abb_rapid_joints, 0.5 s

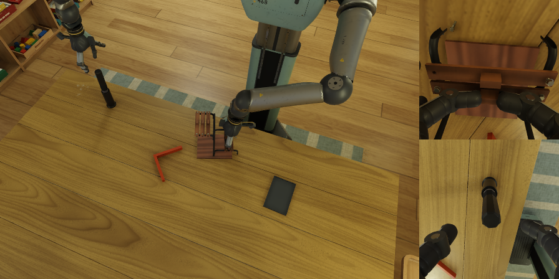R joints 101 80 -108 65 -84 5 -117, 425 -686 278, 0 1 -100, -98 -20 -1, 69, tips 0 -44 145, 23 103 129, 0 42 146, -23 101 131. L joints 67 9 -103 85 -60 -21 1, 444 -61 67, 4 -17 -98, 94 35 -2, 13, tips 0 16 128, 23 -78 145, 0 -14 129, -23 -77 145. Torso joints 853. Base. Camera 1106 123 1143, -50 -20 -85, -37 93 0
T_ROB_R: MoveAbsJ [101.3,80.0,-107.9,64.9,-84.3,4.8,-116.8], vmax, fine, tool0;
T_ROB_R: g_MoveTo 69.0;
T_ROB_R: Set_thumb [0.0,-44.3,144.8];
T_ROB_R: Set_index [23.0,102.6,129.2];
T_ROB_R: Set_middle [0.0,42.4,146.4];
T_ROB_R: Set_ring [-23.0,100.8,130.8];
T_ROB_L: MoveAbsJ [66.7,9.2,-102.6,84.6,-60.3,-20.6,1.2], vmax, fine, tool0;
T_ROB_L: g_MoveTo 12.9;
T_ROB_L: Set_thumb [0.0,16.2,127.7];
T_ROB_L: Set_index [23.0,-78.2,145.1];
T_ROB_L: Set_middle [0.0,-14.3,128.8];
T_ROB_L: Set_ring [-23.0,-77.3,145.0];
Set_torso [852.8];
Set_base [0.0,0.0,0.0];

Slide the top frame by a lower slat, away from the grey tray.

T_ROB_R: MoveAbsJ [101.2,79.9,-108.0,64.7,-84.3,4.9,-116.9], vmax, fine, tool0;
T_ROB_R: g_MoveTo 69.6;
T_ROB_R: Set_thumb [0.0,-43.9,144.8];
T_ROB_R: Set_index [23.0,101.9,129.8];
T_ROB_R: Set_middle [0.0,42.5,146.4];
T_ROB_R: Set_ring [-23.0,102.5,129.1];
T_ROB_L: MoveAbsJ [66.7,7.6,-102.4,82.7,-60.5,-20.2,1.0], vmax, fine, tool0;
T_ROB_L: g_MoveTo 0.0;
T_ROB_L: Set_thumb [0.0,11.3,125.6];
T_ROB_L: Set_index [23.0,-78.5,145.1];
T_ROB_L: Set_middle [0.0,-5.8,125.0];
T_ROB_L: Set_ring [-23.0,-77.4,144.9];
Set_base [0.1,0.0,0.0];
